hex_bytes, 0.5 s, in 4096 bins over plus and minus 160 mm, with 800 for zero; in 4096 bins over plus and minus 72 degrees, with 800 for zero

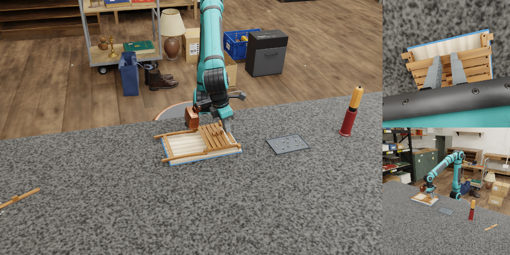R 143 797 1103, 24 97 7, 28 -1 -96, 17. Base. Camera 855, 0 58 81, 100 0 0

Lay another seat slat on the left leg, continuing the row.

7E27FD86F800800800FF8800800800
